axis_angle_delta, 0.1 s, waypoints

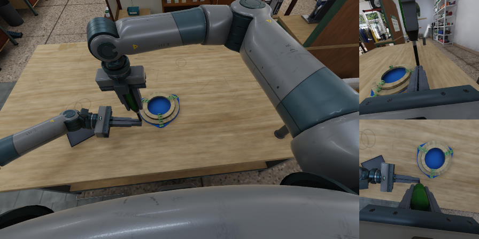R 467 122 215, 2 1 -100, 0 -100 -1, 34. L 470 134 87, -1 -97 -25, -100 1 0, 2. Camera 122 -5 680, 50 -6 -86, -11 -99 0

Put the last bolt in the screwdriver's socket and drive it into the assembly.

right position: 0.0 0.1 -0.5; rotation: -0.09 1.00 0.00 0.3; gripper: 2.4
left position: 0.0 0.0 0.2; rotation: -1.00 -0.02 0.03 0.5; gripper: 0.0
